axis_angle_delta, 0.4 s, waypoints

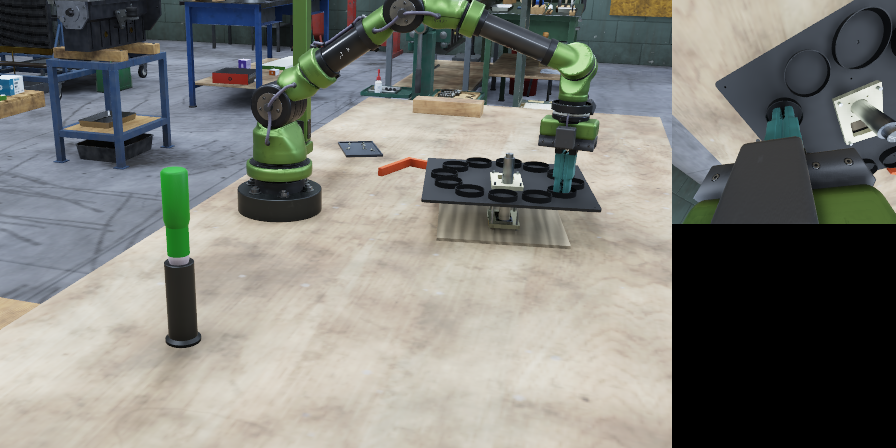R 546 13 102, -1 0 -100, -99 12 1, 5. Camera 563 -1418 504, -28 90 -33, 95 30 1

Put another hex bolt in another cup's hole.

position: 0.0 0.1 -0.2; rotation: 0.00 0.00 -1.00 48.7; gripper: 0.0
